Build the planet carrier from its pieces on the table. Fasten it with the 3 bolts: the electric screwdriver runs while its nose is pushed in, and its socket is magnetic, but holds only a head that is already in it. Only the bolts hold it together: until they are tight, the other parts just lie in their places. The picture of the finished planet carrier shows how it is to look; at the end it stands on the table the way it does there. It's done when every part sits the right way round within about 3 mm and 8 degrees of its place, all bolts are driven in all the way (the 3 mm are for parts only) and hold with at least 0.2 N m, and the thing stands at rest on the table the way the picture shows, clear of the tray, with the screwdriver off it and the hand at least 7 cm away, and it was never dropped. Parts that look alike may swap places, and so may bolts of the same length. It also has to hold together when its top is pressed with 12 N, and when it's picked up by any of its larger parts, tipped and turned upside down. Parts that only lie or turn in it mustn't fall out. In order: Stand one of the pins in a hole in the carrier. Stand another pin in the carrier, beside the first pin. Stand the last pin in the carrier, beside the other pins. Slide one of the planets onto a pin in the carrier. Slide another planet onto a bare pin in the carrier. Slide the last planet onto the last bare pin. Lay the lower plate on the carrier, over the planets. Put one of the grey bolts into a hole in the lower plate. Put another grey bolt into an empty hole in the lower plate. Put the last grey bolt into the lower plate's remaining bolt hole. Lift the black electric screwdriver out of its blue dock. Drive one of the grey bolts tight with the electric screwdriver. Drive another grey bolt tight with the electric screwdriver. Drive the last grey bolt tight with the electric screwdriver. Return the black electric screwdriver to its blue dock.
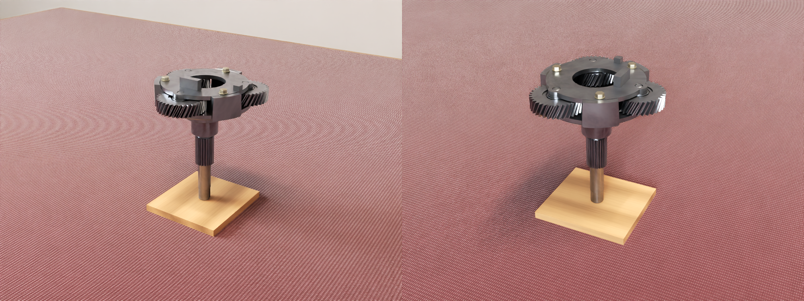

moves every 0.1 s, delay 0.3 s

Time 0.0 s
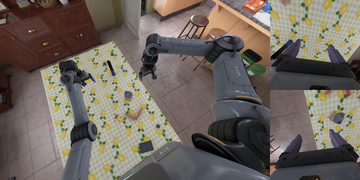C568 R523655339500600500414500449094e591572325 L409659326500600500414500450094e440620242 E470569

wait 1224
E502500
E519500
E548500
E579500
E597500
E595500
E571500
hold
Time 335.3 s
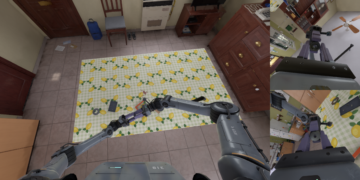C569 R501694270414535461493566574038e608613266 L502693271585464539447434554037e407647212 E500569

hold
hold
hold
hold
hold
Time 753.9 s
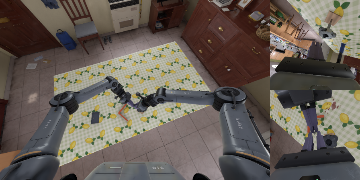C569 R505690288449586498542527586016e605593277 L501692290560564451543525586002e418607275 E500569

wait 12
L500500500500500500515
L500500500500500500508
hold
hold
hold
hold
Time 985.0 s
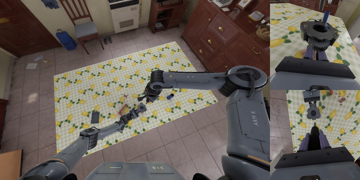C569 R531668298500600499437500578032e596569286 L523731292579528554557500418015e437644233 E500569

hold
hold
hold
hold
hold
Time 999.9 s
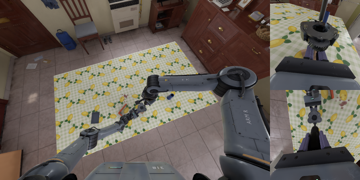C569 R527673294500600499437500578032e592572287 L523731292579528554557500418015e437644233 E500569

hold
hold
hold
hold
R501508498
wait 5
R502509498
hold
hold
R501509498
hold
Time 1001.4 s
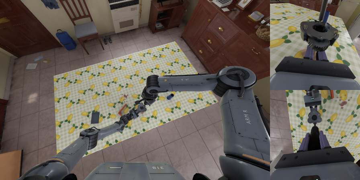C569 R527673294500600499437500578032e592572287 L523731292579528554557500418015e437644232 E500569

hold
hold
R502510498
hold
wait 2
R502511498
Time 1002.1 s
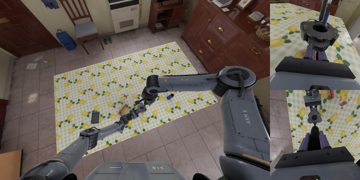C569 R527673294500600499437500578032e592572287 L523731292579528554557500418015e437644232 E500569

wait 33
R502510498
R502509498
R501506498
R501502498
R501496499
R503490501
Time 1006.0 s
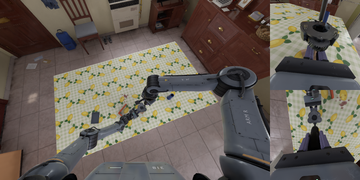C569 R527673294499600499437500578032e593572287 L523731292579528554557500418015e437644233 E500569

R505489505
R507489509
R508492510
R507497509
R505500506
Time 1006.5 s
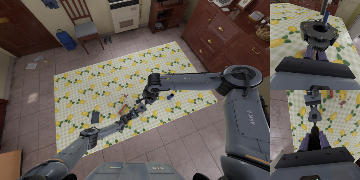C569 R528669296500600499437500578032e594570287 L523731292579528554557500418015e437644233 E500569

hold
hold
hold
hold
hold
hold
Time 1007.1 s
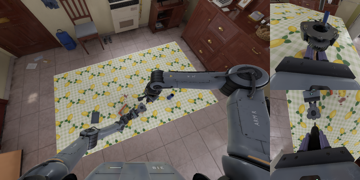C569 R531668299500600499437500578032e596568286 L523731292579528554557500418015e437644233 E500569

hold
hold
hold
hold
hold
hold
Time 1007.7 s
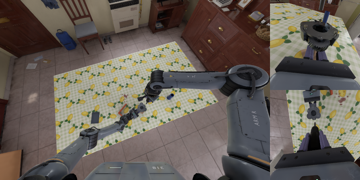C569 R531668299500600499437500578032e596568286 L523731292579528554557500418015e437644233 E500569

hold
hold
hold
hold
hold
hold
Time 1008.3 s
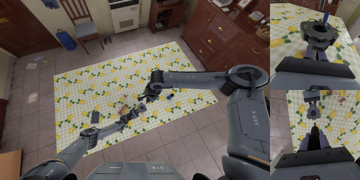C569 R531668299500600499437500578032e596568286 L523731292579528554557500418015e437644233 E500569

hold
hold
hold
hold
hold
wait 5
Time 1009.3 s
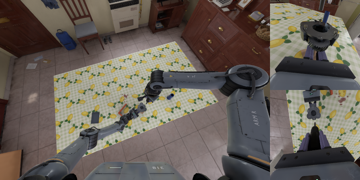C569 R531668299500600499437500578032e596568286 L523731292579528554557500418015e437644233 E500569

hold
hold
hold
hold
hold
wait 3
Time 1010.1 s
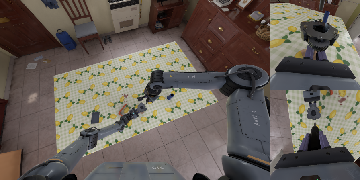C569 R531668299500600499437500578032e596568286 L523731292579528554557500418015e437644233 E500569

hold
hold
hold
hold
hold
hold
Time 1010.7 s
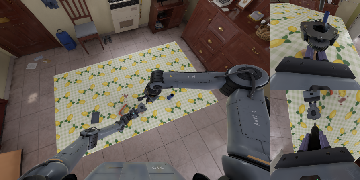C569 R531668299500600499437500578032e596568286 L523731292579528554557500418015e437644233 E500569

hold
hold
hold
hold
hold
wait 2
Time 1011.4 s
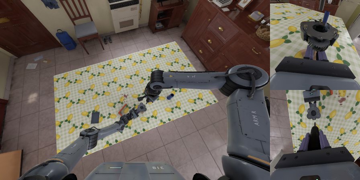C569 R531668299500600499437500578032e596568286 L523731292579528554557500418015e437644233 E500569

hold
hold
hold
hold
hold
hold
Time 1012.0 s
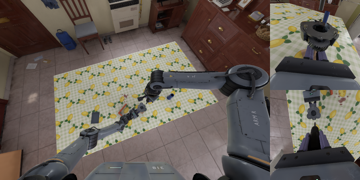C569 R531668299500600499437500578032e596568286 L523731292579528554557500418015e437644233 E500569

hold
hold
hold
hold
hold
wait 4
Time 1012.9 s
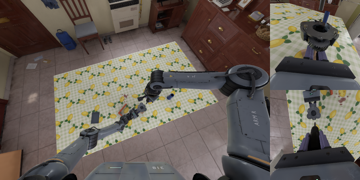C569 R531668299500600499437500578032e596568286 L523731292579528554557500418015e437644233 E500569

hold
hold
hold
hold
hold
hold
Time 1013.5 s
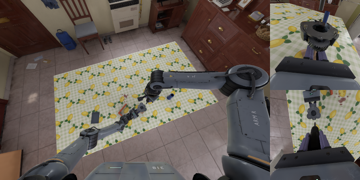C569 R531668299500600499437500578032e596568286 L523731292579528554557500418015e437644233 E500569

hold
hold
hold
hold
hold
hold
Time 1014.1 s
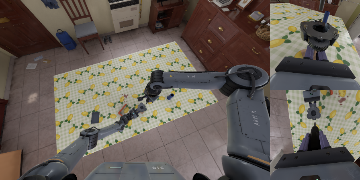C569 R531668299500600499437500578032e596568286 L523731292579528554557500418015e437644233 E500569

hold
hold
hold
hold
hold
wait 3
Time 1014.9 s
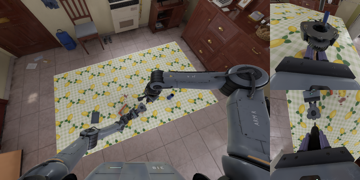C569 R531668299500600499437500578032e596568286 L523731292579528554557500418015e437644233 E500569

hold
hold
R499500500
R496501497
R494502495
R492503493
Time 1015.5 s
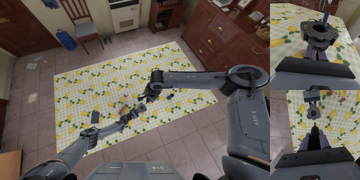C569 R531668299500600499437500578032e596568286 L523731292579528554557500418015e437644233 E500569

R492504493
R493503494
R496502496
hold
hold
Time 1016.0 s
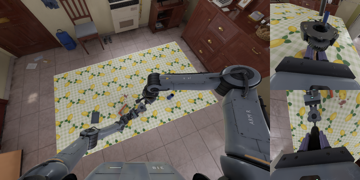C569 R527671295500600499437500578032e593570287 L523731292579528554557500418015e437644233 E500569

hold
hold
hold
hold
hold
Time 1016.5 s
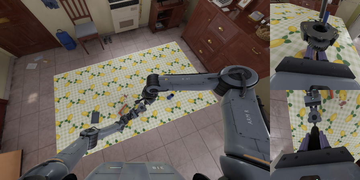C569 R527671295500600499437500578032e592571287 L523731292579528554557500418015e437644233 E500569

hold
hold
hold
hold
hold
hold
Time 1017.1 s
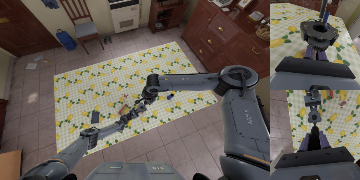C569 R527671295500600499437500578032e592571287 L523731292579528554557500418015e437644233 E500569

hold
hold
hold
hold
hold
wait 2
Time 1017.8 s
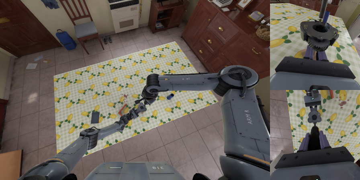C569 R527671295500600499437500578032e592571287 L523731292579528554557500418015e437644233 E500569

hold
R499499500
hold
R500500500
R501501500
R501502500
R500502500
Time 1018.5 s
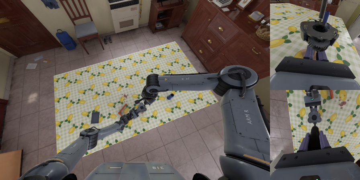C569 R526671295500600499437500578032e592571288 L523731292579528554557500418015e437644233 E500569

R500502500
R501503499
R501504499
R501505499
R501505499
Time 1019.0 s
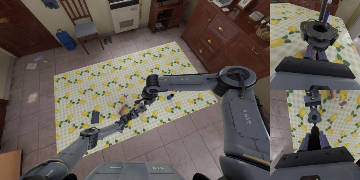C569 R527672295500600499437500578032e592572288 L523731292579528554557500418015e437644233 E500569

R501505499
R501505498
hold
R500505498
hold
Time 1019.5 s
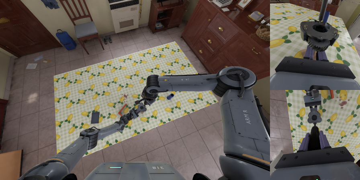C569 R527673294500600500437500578032e592572287 L523731292579528554557500418015e437644233 E500569

R501506499
hold
R501506498500500500500
hold
hold
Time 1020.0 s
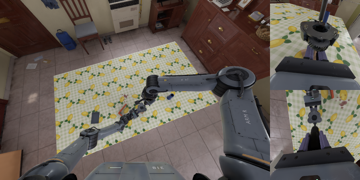C569 R527673294500600499437500578032e592572287 L523731292579528554557500418015e437644233 E500569

R501506499
hold
R501507499
hold
hold
hold
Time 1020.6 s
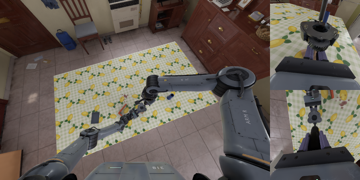C569 R527673294500600500437500578032e592572288 L523731292579528554557500418015e437644233 E500569

hold
hold
R501507498
hold
R500508498
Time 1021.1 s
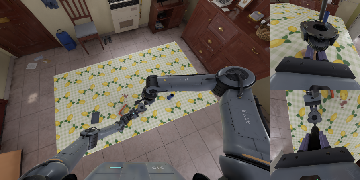C569 R527673295500600500437500578032e592572287 L523731292579528554557500418015e437644233 E500569

hold
hold
R501508498
R501509498
R501506499
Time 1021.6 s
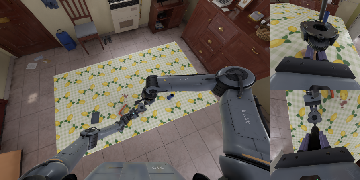C569 R527673294501600500437501578032e591572288 L523731292579528554557500418015e437644233 E500569

hold
hold
R501506499
hold
hold
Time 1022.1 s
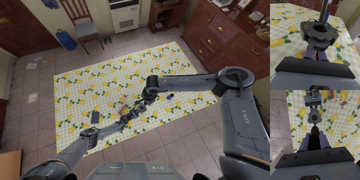C569 R527674294500600499437501578032e592573287 L523731292579528554557500418015e437644233 E500569

hold
R501506499
hold
hold
R501506499
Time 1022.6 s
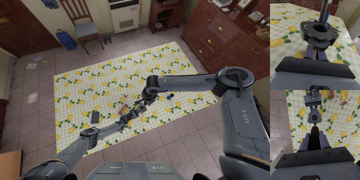C569 R527674294500600499437500578032e592573287 L523731292579528554557500418015e437644233 E500569

hold
R501506499
hold
hold
R501506499
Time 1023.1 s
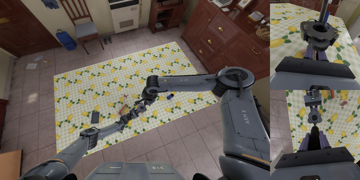C569 R527674294500600499437500578032e592573287 L523731292579528554557500418015e437644233 E500569

hold
hold
hold
hold
hold
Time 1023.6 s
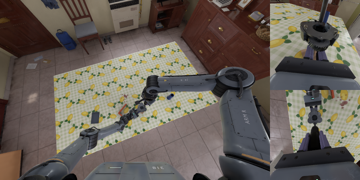C569 R527674294500600499437500578032e592573287 L523731292579528554557500418015e437644233 E500569

hold
hold
hold
hold
hold
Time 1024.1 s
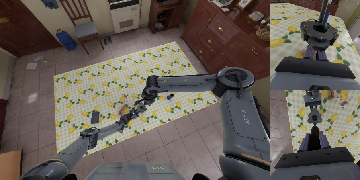C569 R527675294500600499437500578032e592573287 L523731292579528554557500418015e437644233 E500569

hold
hold
hold
hold
hold
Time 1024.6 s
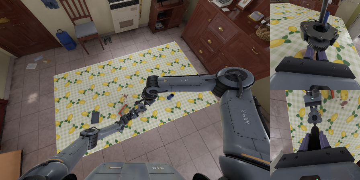C569 R527675294500600499437500578032e592573287 L523731292579528554557500418015e437644233 E500569

hold
hold
hold
hold
hold
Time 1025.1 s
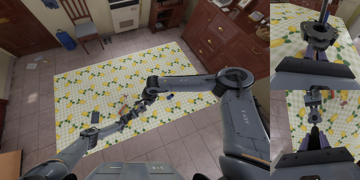C569 R527675294500600500437500578032e592573287 L523731292579528554557500418015e437644233 E500569

hold
hold
hold
hold
hold
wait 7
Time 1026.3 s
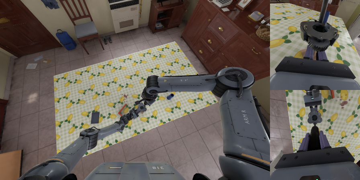C569 R527675294500600500437500578032e592573287 L523731292579528554557500418015e437644233 E500569

hold
hold
hold
hold
hold
hold
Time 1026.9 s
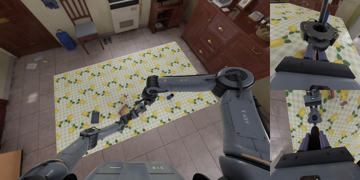C569 R527675294500600500437500578032e592573287 L523731292579528554557500418015e437644233 E500569

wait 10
R500503499
R500500499
R500496499
R500493500
R498489500
R493484501
R487486501
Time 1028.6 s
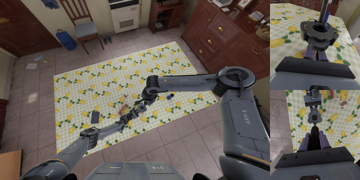C569 R527674294500600500437500578032e592572287 L523731292579528554557500418015e437644233 E500569

R481490501
R477495502
R479499502
R485501501
R492501501
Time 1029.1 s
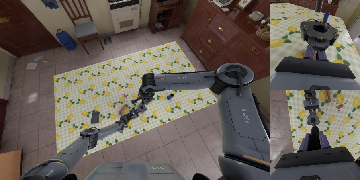C569 R519668295500600500437500578032e585570290 L523731292579528554557500418015e437644233 E500569

hold
hold
hold
hold
hold
hold
